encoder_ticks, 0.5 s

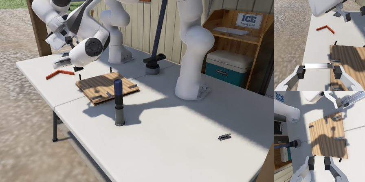R joints 14 8 5 119 42 73 -68, 512 -75 282, -40 54 -74, 79 -20 -58, 20. L joints 30 18 -12 120 85 60 -130, 596 46 232, 0 -88 -48, -100 0 0, 57. Camera 946 966 587, -56 -67 -48, -77 64 0
2211,2140,2110,3402,2521,2874,1276,20,2389,2256,1909,3409,3013,2730,564,57

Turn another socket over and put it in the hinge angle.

2187,2164,2101,3408,2676,2879,1380,20,2396,2273,1901,3397,3030,2747,550,47
